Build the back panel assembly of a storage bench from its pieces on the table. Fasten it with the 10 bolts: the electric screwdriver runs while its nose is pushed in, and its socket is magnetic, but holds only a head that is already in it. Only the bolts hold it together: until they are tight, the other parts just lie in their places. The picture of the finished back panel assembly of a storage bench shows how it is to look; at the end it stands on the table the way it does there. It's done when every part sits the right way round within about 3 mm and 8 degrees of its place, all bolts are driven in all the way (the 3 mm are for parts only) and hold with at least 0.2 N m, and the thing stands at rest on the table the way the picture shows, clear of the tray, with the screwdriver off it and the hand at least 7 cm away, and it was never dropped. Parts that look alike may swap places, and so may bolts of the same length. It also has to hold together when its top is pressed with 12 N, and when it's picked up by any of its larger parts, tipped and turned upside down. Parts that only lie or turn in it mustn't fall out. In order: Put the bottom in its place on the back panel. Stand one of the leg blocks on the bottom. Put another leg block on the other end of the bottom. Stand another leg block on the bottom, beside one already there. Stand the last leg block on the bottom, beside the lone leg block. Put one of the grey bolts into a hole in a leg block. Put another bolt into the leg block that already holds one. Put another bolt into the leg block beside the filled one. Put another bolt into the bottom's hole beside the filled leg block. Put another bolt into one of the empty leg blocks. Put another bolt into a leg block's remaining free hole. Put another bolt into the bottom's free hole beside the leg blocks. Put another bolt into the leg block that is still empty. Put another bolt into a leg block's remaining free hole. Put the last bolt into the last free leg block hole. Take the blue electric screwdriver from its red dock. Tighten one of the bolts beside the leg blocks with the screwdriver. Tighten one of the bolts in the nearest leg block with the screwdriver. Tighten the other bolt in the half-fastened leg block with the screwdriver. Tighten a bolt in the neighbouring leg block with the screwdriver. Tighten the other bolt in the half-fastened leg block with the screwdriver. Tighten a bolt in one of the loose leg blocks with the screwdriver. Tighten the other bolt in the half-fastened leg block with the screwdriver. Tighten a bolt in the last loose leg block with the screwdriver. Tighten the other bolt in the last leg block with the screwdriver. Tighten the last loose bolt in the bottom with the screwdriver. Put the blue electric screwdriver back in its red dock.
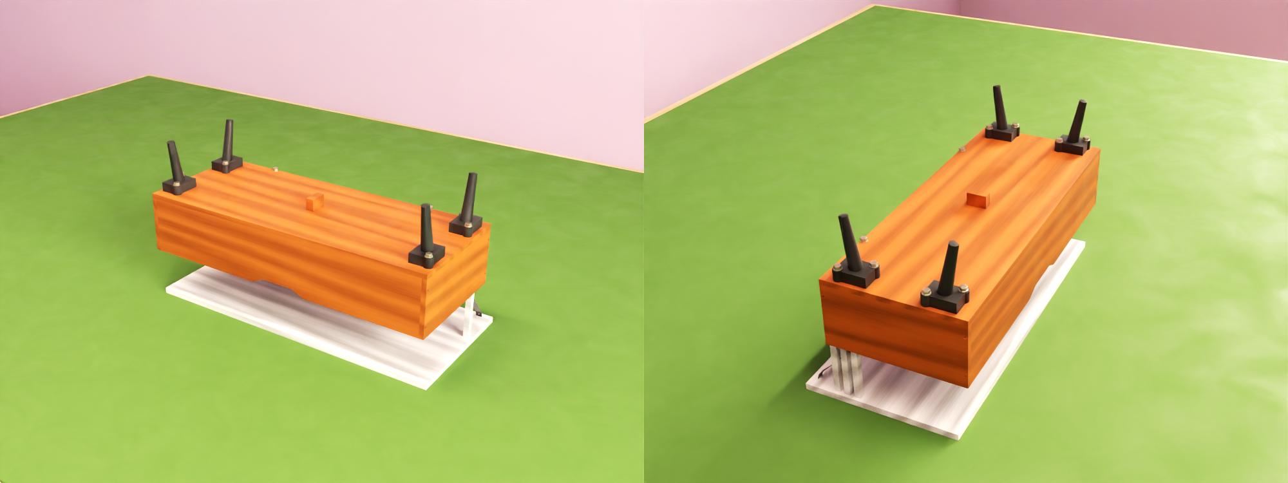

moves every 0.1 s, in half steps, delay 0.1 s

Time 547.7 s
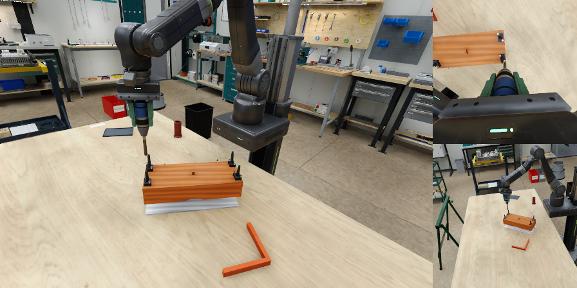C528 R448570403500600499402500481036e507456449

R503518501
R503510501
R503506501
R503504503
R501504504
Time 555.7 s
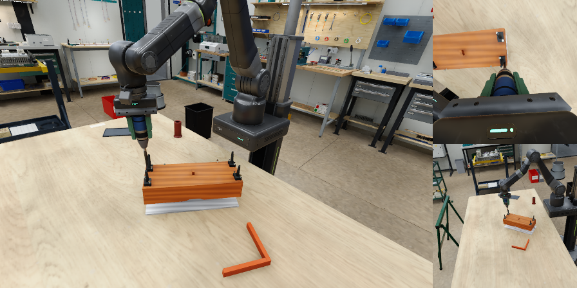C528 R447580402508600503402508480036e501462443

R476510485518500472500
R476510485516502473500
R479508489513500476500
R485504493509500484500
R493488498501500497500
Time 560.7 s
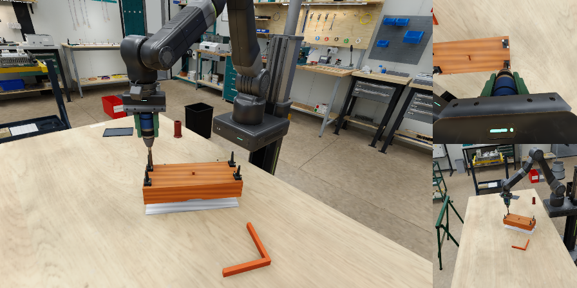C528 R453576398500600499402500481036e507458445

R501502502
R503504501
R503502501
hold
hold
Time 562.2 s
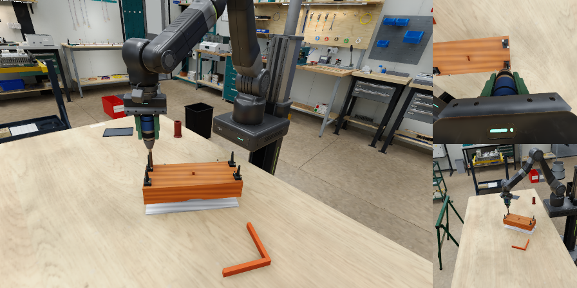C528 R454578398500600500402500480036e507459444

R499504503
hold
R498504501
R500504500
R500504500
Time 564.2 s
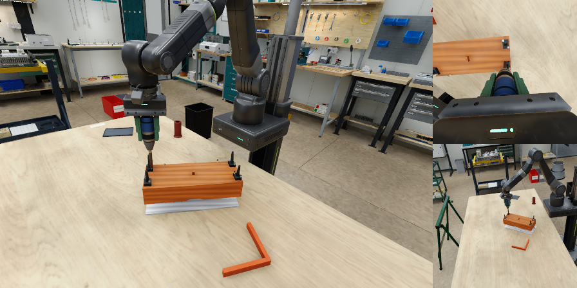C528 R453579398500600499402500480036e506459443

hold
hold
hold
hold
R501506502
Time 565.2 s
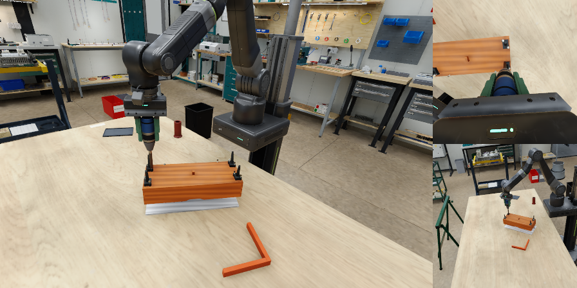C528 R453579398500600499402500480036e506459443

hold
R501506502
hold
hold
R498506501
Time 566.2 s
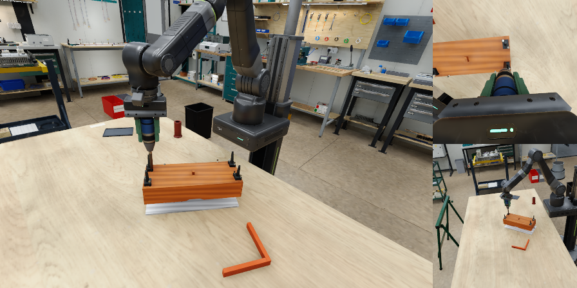C528 R453580398500600499402500480036e506459443

hold
R499508503
hold
hold
R501504502
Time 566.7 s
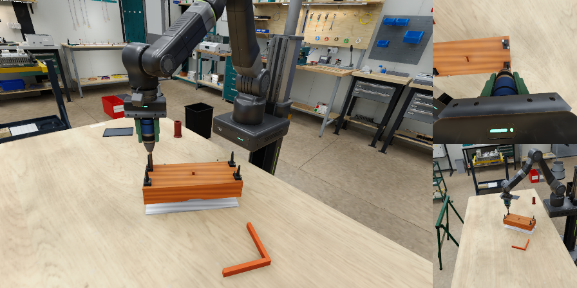C528 R453580398500600499402500480036e506460443

R501506502
hold
hold
hold
hold
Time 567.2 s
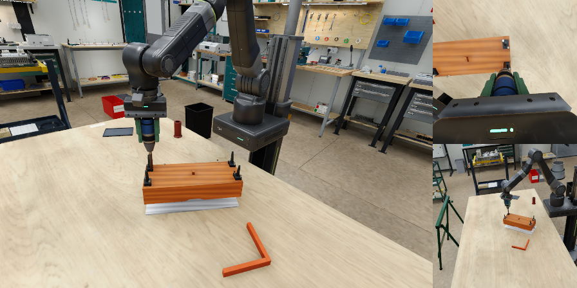C528 R453580398500600499402500480036e506460443

hold
hold
hold
hold
hold
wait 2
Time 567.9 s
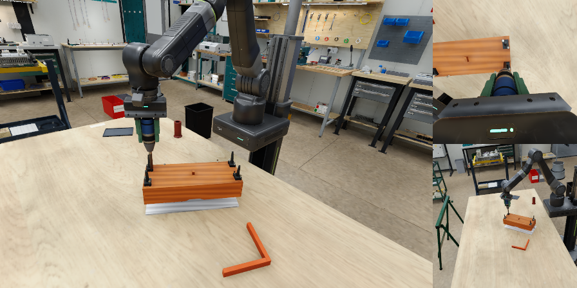C528 R453580398500600499402500480036e506460443

hold
hold
hold
hold
hold
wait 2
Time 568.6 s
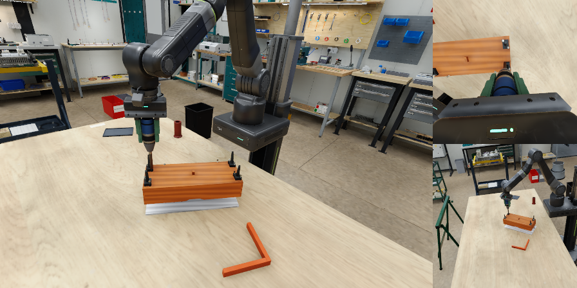C528 R453580398500600499402500480036e506460443

hold
hold
hold
hold
hold
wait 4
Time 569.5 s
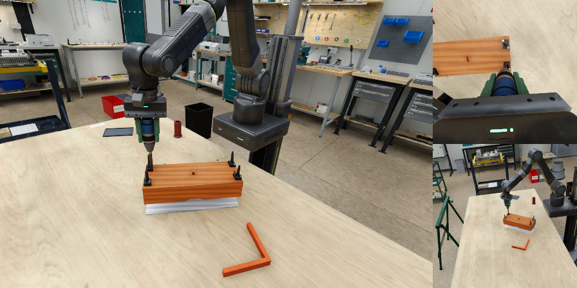C528 R453580398500600499402500480036e506460443

hold
hold
hold
hold
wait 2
R501506496507500502500
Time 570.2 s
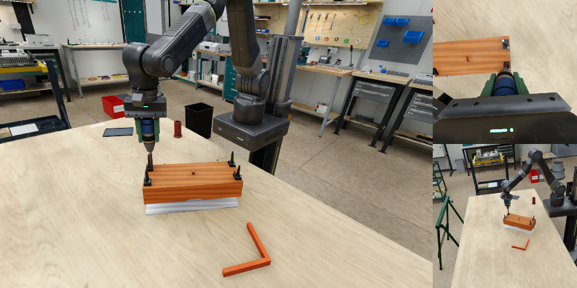C528 R453580398500600499402500480036e506460443

R502506489514500503500
R504506482519500506500
R504508477524500508500
R508510474529500509500
R508510474529500509500
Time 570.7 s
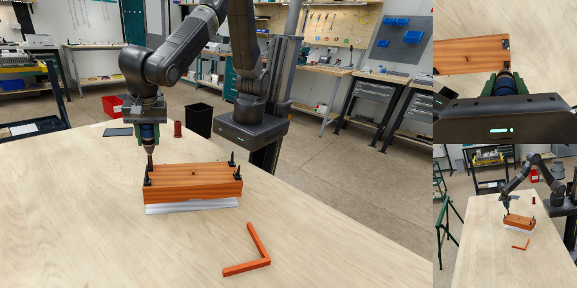C528 R455580393496598518402499480036e507464436

R508510476527500509500
R509510478524500506500
R505500485514500503500
R502486495
R500466506489500498500
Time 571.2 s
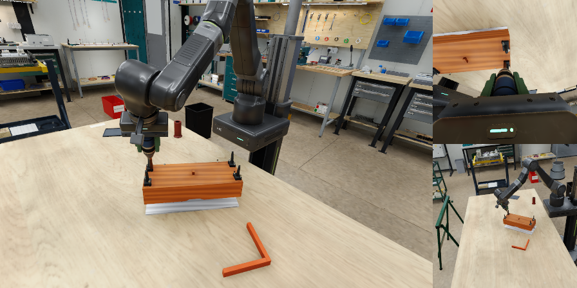C528 R456581387490592539402498480036e508473423

R497446516480500497500
R495436517472500493500
R491436512469500492500
R488454496469500492500
R486478479472500493500
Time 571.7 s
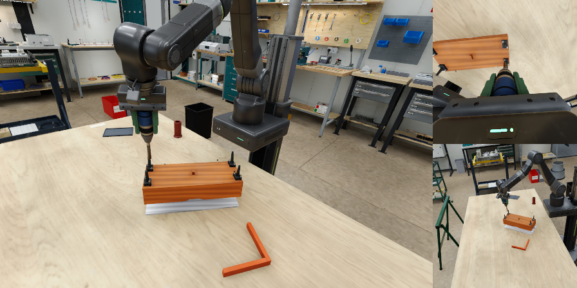C528 R454566389496599514402499481036e510460439

R489494474476500494500
R493496479483500495500
R496496489489500498500
R501496496493500498500
R500496500
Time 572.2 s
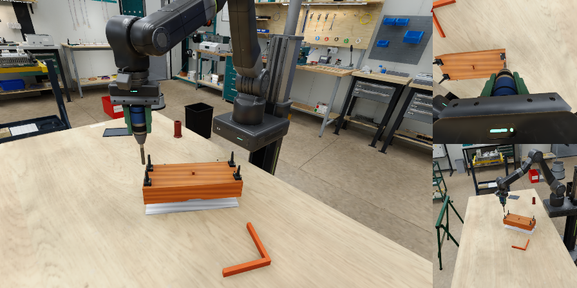C528 R452566384500600499402500481036e509460441

hold
hold
hold
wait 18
R501502502
R501520504
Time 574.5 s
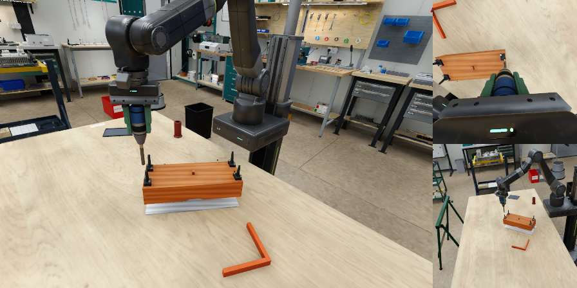C528 R452566384500600499402500481036e508460440

R501536504
R501536502
R503526501
R503514501
R503508501
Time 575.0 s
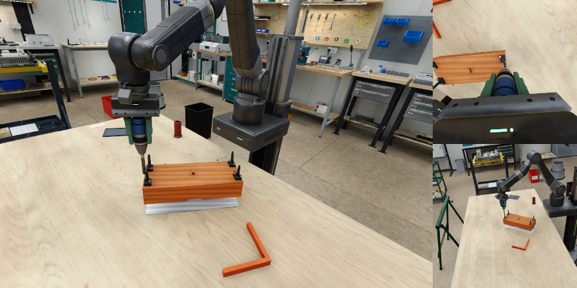C528 R452575384500600499402500481036e506463437

R503504501
R501504502
R501502502
R501502502
R503502501
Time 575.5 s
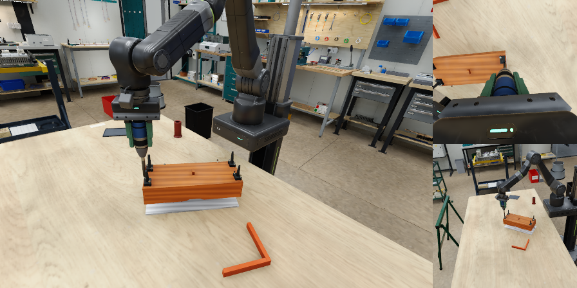C528 R452576384500600499402500481036e506463437

R501502502
R501502504
R501504504
hold
hold
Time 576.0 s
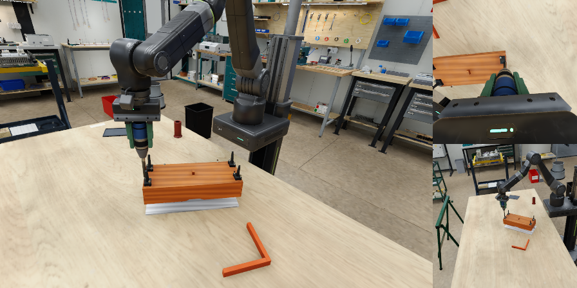C528 R452577384500600499402500481036e506463436

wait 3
R501498504
R501496504
R499496504
R499496504
R499498504
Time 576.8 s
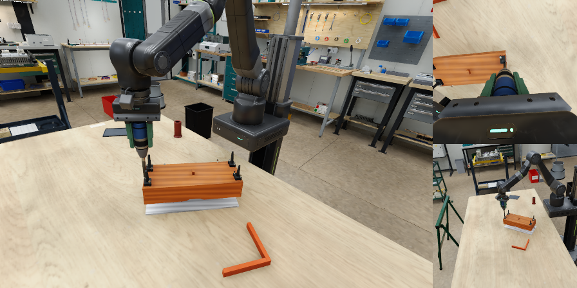C528 R452577384500600499402500481036e506463437

hold
R501502504
hold
hold
hold
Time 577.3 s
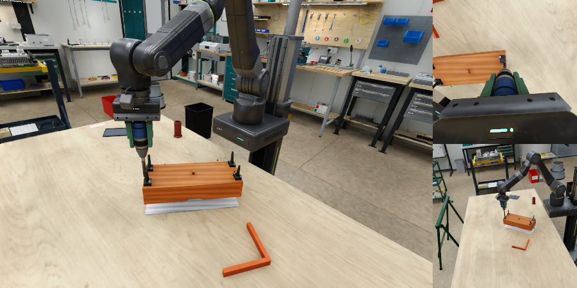C528 R452577385500600499402500481036e506463437

hold
hold
hold
R501504502
hold
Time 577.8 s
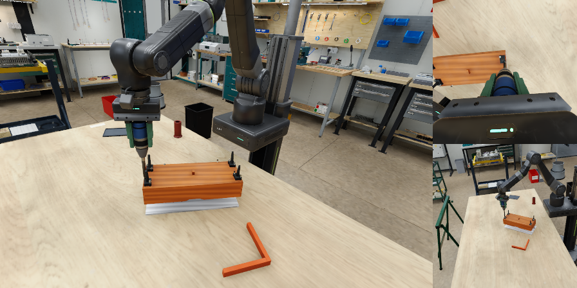C528 R452577384500600499402500481036e506463437

R503506503
hold
hold
hold
R501506504
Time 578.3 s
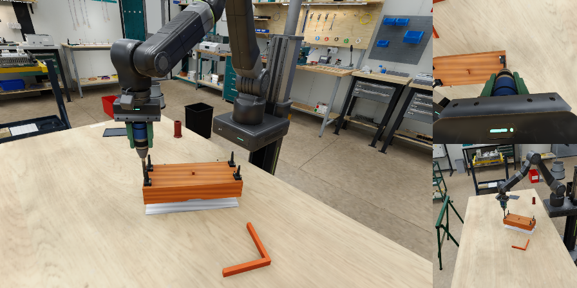C528 R452577384500600499402499481036e506463437

hold
R499506504
hold
R501504502
hold
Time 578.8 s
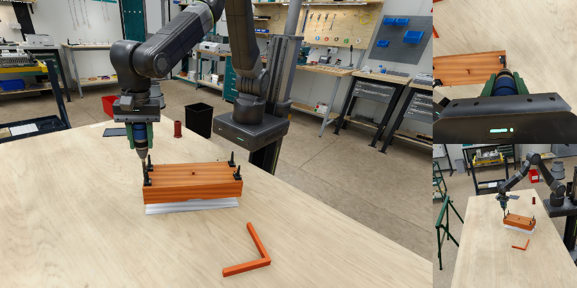C528 R452578384500600499402500481036e505464436

hold
R501506502
hold
hold
R501504504
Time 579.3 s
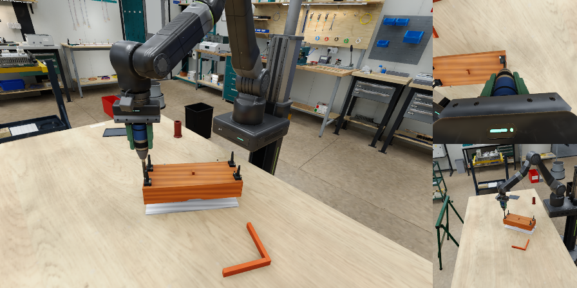C528 R452578384500600499402500481036e505464436

hold
hold
hold
hold
hold
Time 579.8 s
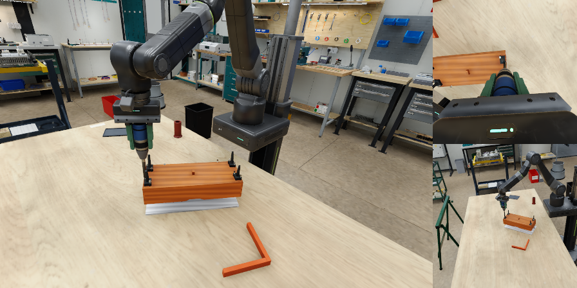C528 R452578384500600499402500481036e505464436

R501504502
R501506502
hold
hold
hold
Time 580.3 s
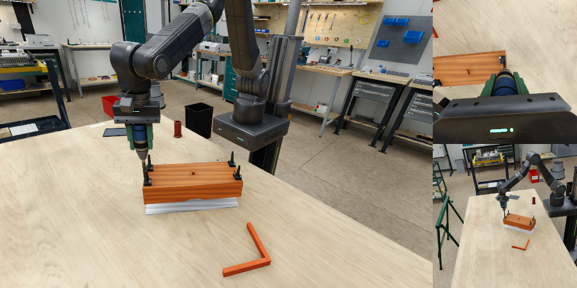C528 R452579384500600499402500481036e505464436

R501506504
hold
hold
hold
R501506502
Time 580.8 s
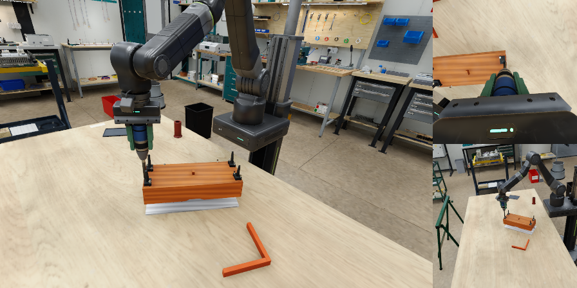C528 R452579384500600499402500481036e505464436

hold
hold
hold
R501506502
hold
